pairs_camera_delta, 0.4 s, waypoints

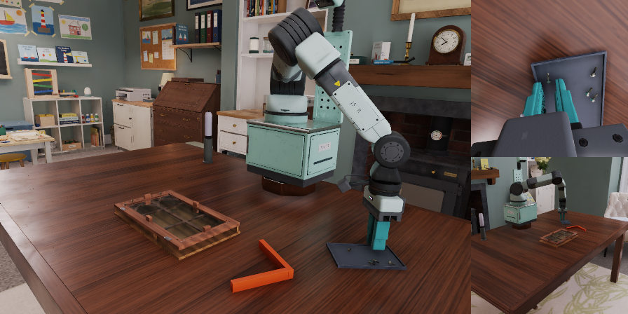R 329 198 769, -3 97 25, 0 25 -97, 18. Camera 395, 3 -97 -25

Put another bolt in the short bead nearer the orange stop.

position x=+0 y=+6 z=+0 rotation rx=-0.2 ry=+0.2 rz=-0.1 grip=-4
